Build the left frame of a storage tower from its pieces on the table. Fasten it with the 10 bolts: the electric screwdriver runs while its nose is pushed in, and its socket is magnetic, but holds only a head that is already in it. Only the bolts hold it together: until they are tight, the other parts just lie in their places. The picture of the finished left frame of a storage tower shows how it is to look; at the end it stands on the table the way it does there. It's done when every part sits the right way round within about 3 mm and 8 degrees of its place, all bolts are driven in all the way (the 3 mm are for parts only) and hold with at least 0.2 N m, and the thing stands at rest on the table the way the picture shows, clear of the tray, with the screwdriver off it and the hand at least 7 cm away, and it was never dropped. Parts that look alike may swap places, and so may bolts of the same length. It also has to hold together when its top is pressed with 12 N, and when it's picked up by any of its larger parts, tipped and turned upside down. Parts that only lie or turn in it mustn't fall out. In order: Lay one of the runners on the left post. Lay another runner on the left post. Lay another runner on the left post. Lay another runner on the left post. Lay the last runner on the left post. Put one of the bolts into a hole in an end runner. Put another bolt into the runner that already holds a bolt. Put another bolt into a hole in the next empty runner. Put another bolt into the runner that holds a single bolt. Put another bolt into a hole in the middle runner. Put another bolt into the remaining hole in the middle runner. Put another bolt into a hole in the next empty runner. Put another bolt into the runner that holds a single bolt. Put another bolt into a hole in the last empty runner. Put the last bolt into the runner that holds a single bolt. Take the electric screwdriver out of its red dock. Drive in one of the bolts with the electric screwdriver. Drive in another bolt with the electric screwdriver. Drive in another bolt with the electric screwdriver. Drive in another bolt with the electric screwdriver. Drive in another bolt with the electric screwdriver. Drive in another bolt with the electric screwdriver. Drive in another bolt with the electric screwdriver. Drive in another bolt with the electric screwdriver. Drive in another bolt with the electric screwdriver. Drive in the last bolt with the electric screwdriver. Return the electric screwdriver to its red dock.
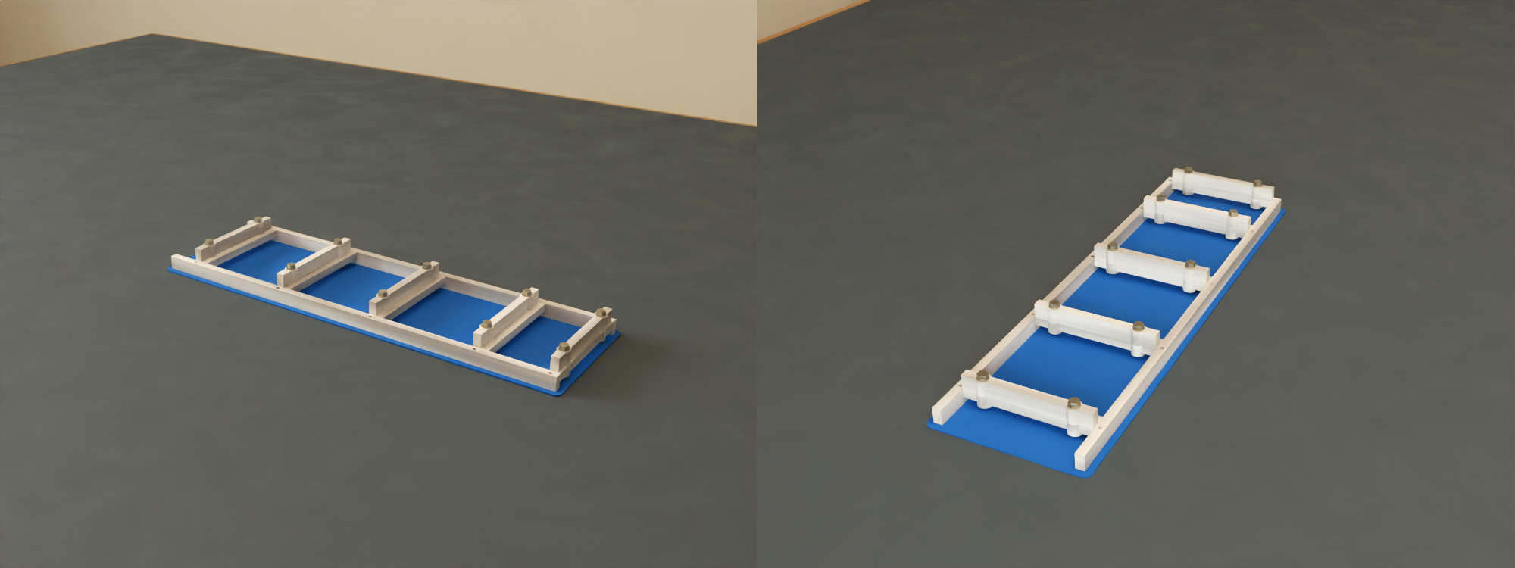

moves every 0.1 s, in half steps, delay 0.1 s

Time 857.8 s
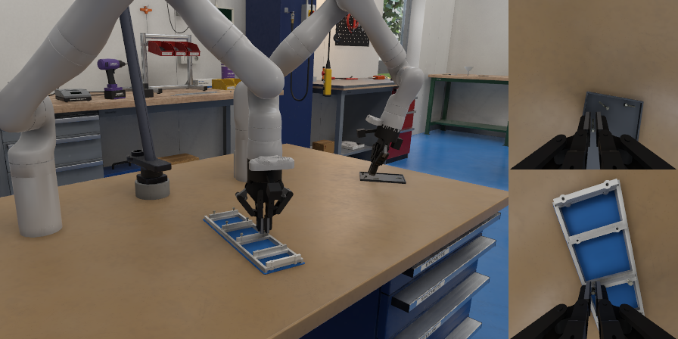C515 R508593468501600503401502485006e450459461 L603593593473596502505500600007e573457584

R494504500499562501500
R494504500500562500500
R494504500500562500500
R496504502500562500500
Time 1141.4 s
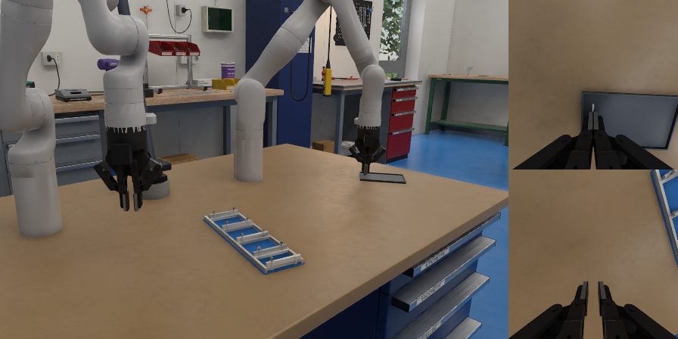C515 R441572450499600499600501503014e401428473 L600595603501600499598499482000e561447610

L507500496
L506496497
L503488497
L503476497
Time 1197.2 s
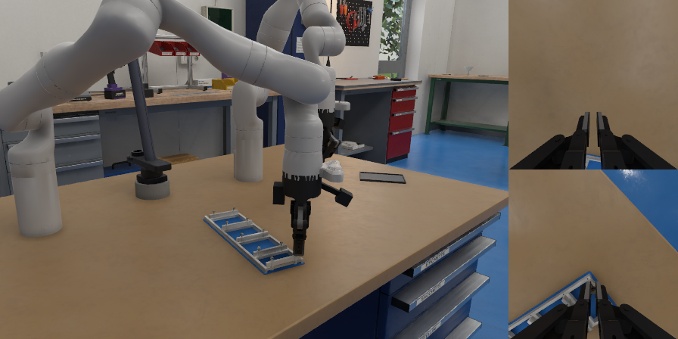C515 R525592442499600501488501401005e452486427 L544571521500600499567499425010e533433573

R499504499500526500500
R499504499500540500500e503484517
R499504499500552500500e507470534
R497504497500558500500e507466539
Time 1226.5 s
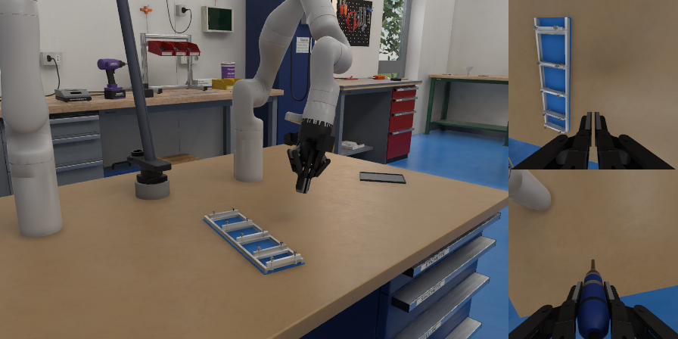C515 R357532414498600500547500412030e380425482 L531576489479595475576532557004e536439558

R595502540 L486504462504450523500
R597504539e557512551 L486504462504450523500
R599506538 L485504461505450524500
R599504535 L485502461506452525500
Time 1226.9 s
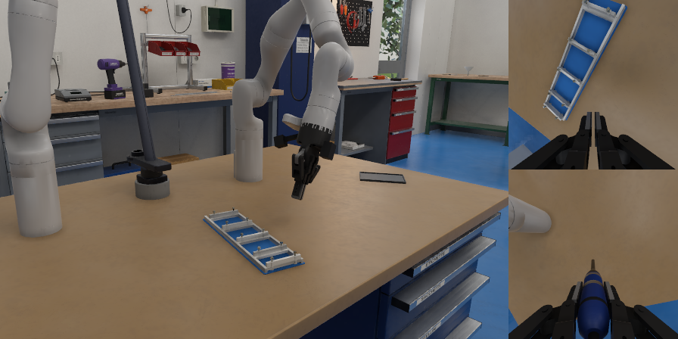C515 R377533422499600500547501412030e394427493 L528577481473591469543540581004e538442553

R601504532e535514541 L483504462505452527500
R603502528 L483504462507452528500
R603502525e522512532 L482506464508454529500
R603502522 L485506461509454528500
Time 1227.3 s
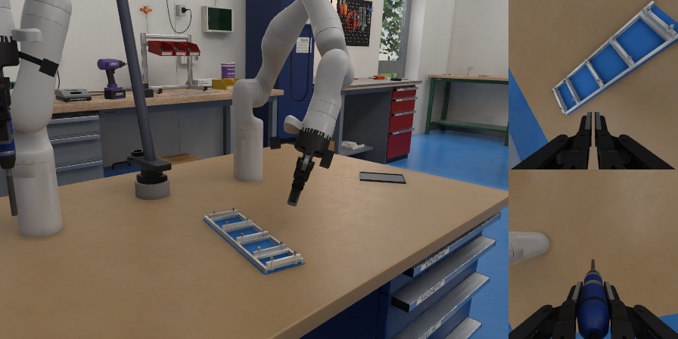C515 R399534429498600500547501412030e403430503 L524578473467587464503539592004e540445549

R603502522e518510519 L483506459509454528500
R603502522 L482506461509454531500
R603502522 L483506462509456531500
R605502522e531514510 L485504461511458532500
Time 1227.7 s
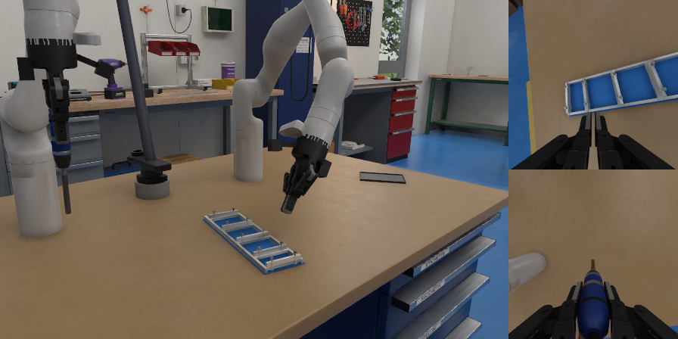C515 R421535434498600500547501412030e408433508 L520579465462583458464528589004e542449544

R607502521 L483506459511460529500
R605502519 L483512465511464529500
R604504515 L483516468509470525500
R604508512 L486518474506476520500
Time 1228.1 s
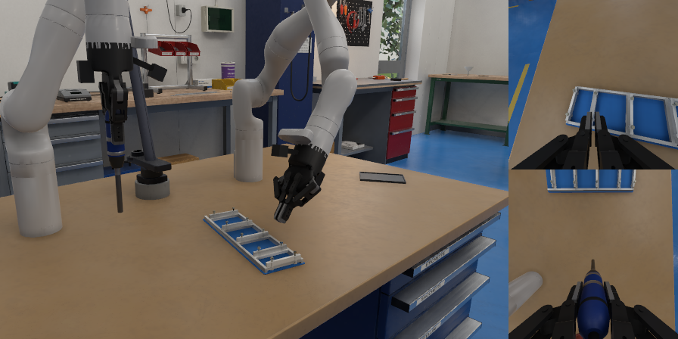C515 R443536439498600500547501412030e418437511 L517581457457577454436510576004e545454539

R603510507 L484522476505482515500
R606510504 L488524481505488510500
R606512498 L492522485502494504500
R606514498 L494520489
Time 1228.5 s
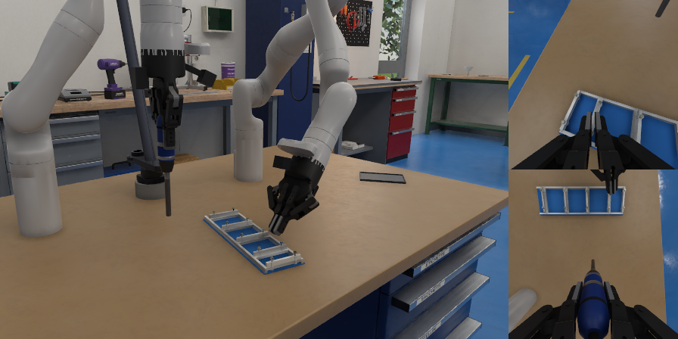C515 R463538440498600500547501412030e431445511 L514586453455575451427501568004e547459534

R603514495 L497518494500498500500
R600514496 L498510496
R600516493 L499506499
R605516494e561552473
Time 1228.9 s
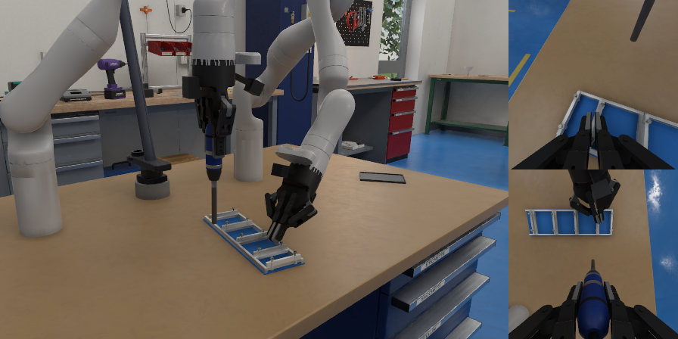C515 R487543440498600500547501412030e445454507 L513589451456575451426500567004e549462532

R602518497
R596522497
R588524497
R578524499
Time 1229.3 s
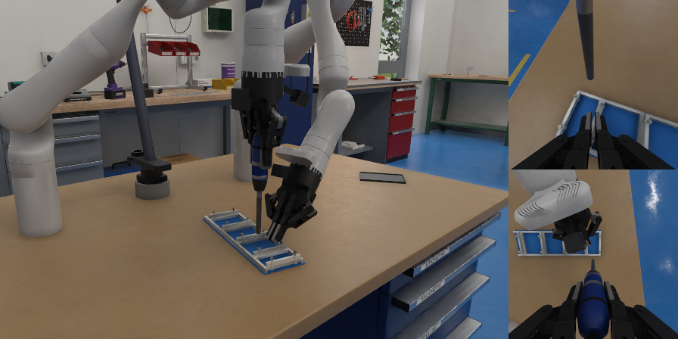C515 R508548440498600500547501412030e457466501 L513589451456575451426500567004e549463532

R564522505
R548520507
R536516509
R523514508
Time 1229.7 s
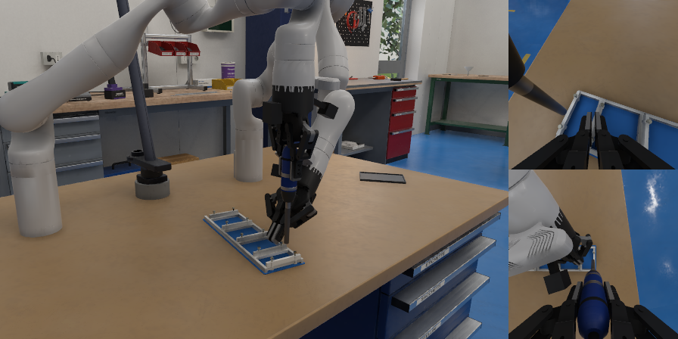C515 R521553442498600500547501412030e464474496 L513589451456575451426500567004e549463532

R513512507
R510508507
hold
R501500501
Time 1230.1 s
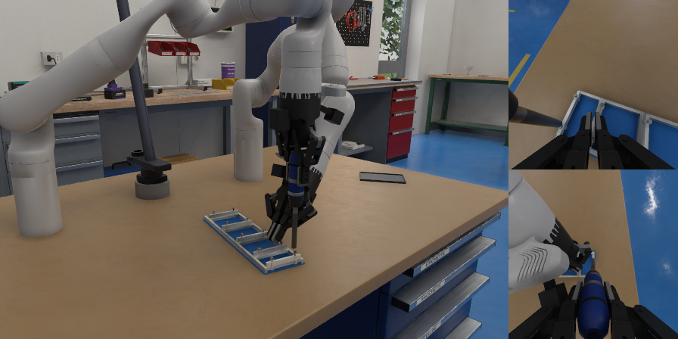C515 R523556443499600500547501412030e465476496 L513589451456575451426500567004e549463532

hold
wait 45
L500502500
R501500501 L497506500
R504504501 L496508499
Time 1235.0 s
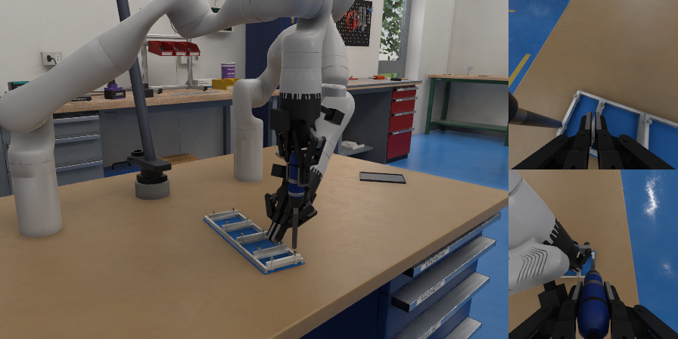C515 R523556443499600500547500412030e465476497 L513589451456575451426500567004e549463532

R504508501 L496508496
R500508500 L497508494
R499506499e504508504
R500506500
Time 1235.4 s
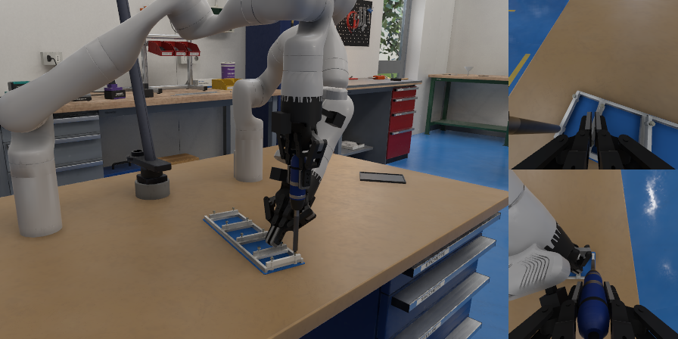C515 R524558443499600500547501412030e466477497 L512591451456575451426500567004e550464531

R500506500
R500508500
R500512500
R499514501
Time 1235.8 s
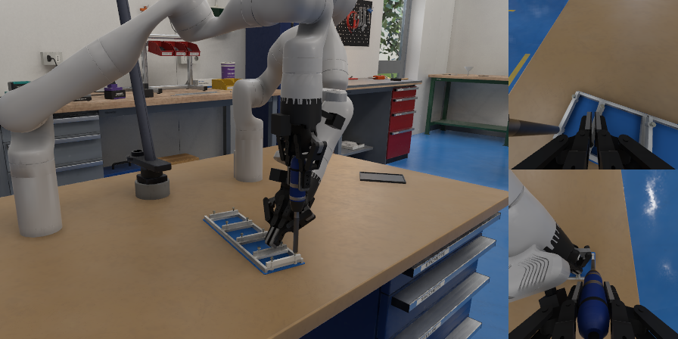C515 R524558443499600500547500412030e466478497 L512591450456575451426500567004e550464530

R499514501
hold
R500510500
hold
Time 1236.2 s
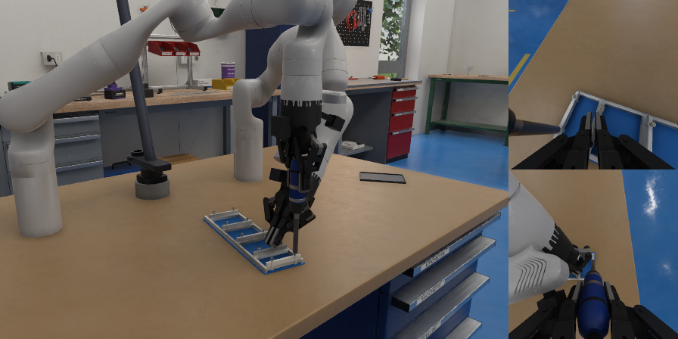C515 R524559443499600500547500412030e466478498 L512591450456575451426500567004e550464530

R500510500
hold
R500510500
hold
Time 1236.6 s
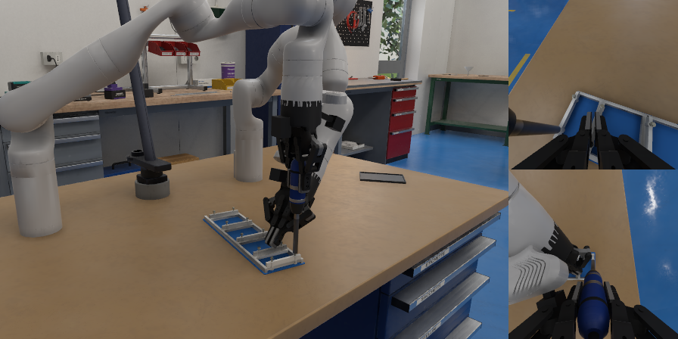C515 R524559443499600500547500412030e466478497 L512591450456575451426500567004e550464530

R500510500
hold
hold
hold
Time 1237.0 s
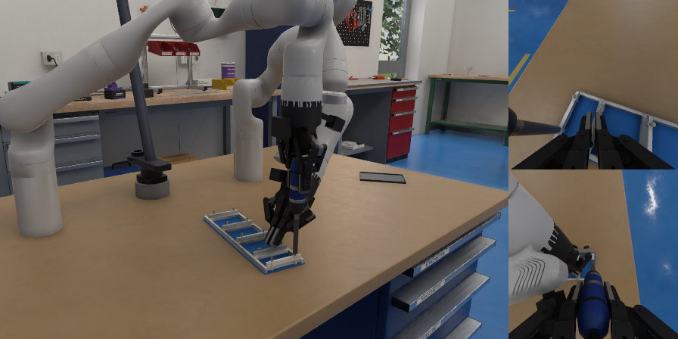C515 R524559443499600500547500412030e466478497 L512591450456575451426500567004e550464530

hold
hold
hold
hold
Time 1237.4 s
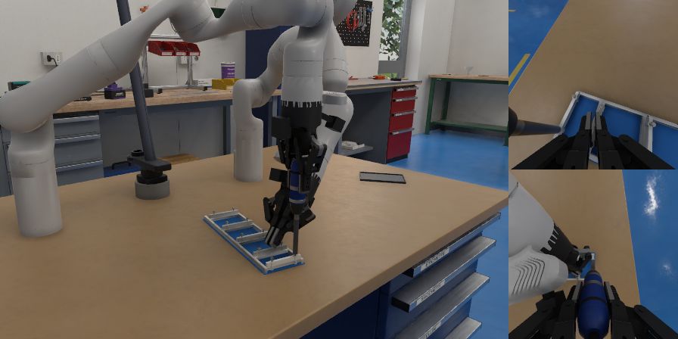C515 R524559443499600500547500412030e466478497 L512591450456575451426500567004e550464530

hold
hold
R500510500
hold
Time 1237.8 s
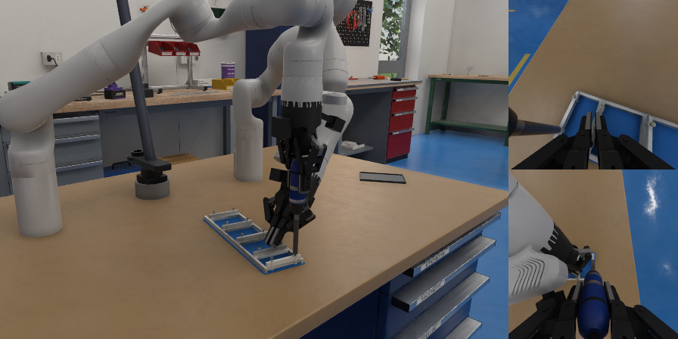C515 R524559443499600500547500412030e466478497 L512591450456575451426500567004e550464530

hold
hold
hold
R500510500
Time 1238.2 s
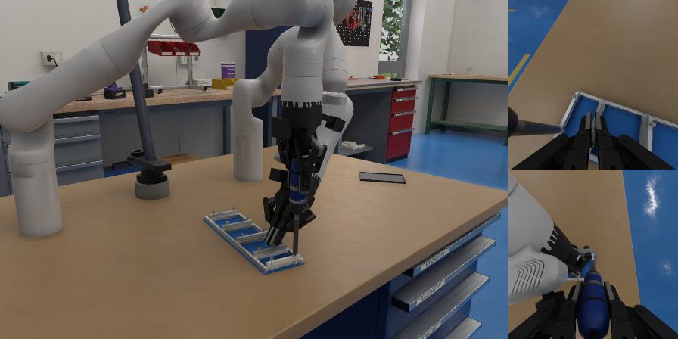C515 R524560443499600500547500412030e466478497 L512591450456575451426500567004e550464530

hold
hold
R500510500
hold
